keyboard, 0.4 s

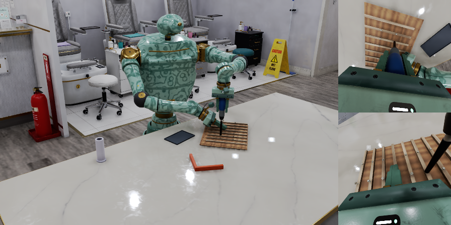R 306 784 1710, 85 48 -20, -22 0 -98, 0. L 275 650 1637, 0 100 -1, -98 0 22, 34. Base. Camera 816, 0 38 93, 100 0 0

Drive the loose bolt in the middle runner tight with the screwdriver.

L> d2 r22 w4 x34
